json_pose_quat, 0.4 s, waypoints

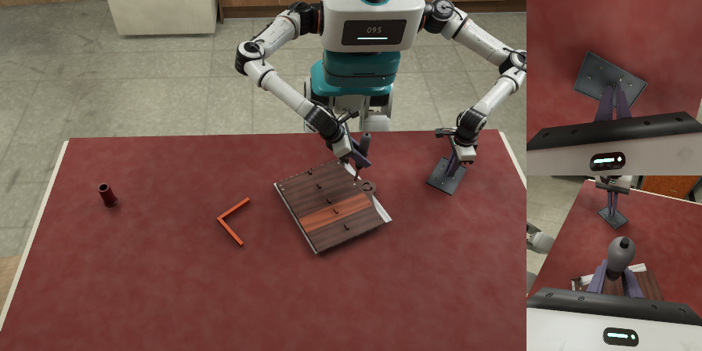R 520 -48 169, -5 65 -76, 100 7 -1, 31. L 457 291 16, 0 5 -100, -100 0 0, 8. Base. Camera 1405 -359 1235, -61 -1 -79, 0 100 -2
{"right": {"position": [0.520, -0.048, 0.169], "rotation": [0.256, -0.639, -0.686, -0.234], "gripper": 0.031}, "left": {"position": [0.457, 0.291, 0.016], "rotation": [0.018, -0.706, 0.708, 0.020], "gripper": 0.008}, "base": [0.000, 0.000, 0.000]}

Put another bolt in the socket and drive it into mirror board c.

{"right": {"position": [0.520, -0.048, 0.170], "gripper": 0.000}, "left": {"position": [0.457, 0.291, 0.015], "rotation": [0.018, -0.703, 0.711, 0.020], "gripper": 0.005}}
